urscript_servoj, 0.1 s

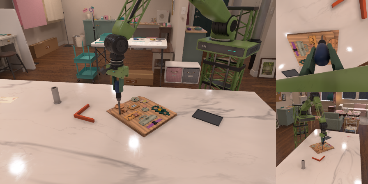R joints 7 58 87 1 35 -17, 971 -111 170, 1 0 -100, 17 -98 0, 34. Torso joints 816. Base. Camera 1478 572 593, -62 -64 -45, -72 69 0
servoj([0.1215, 1.0155, 1.5105, 0.0092, 0.6022, -0.3006])
rq_move(172)
set_torso([0.816])
set_base([0.000, 0.000, 0.0000])

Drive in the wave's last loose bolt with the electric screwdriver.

servoj([0.1215, 1.0204, 1.5113, 0.0092, 0.5951, -0.2997])
rq_move(197)
